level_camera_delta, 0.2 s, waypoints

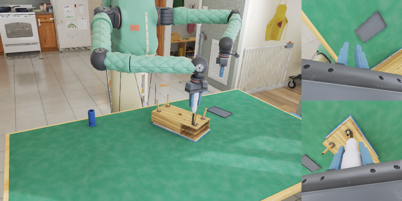R 245 560 1197, 0 100 1, -89 0 -45, 35. L 488 534 1611, 0 100 0, -21 0 -98, 17. Base. Camera 766, 1 42 91, 100 -2 0

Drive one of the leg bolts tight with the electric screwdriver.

R500504500500500500466 L500500500500500500500 B500500500
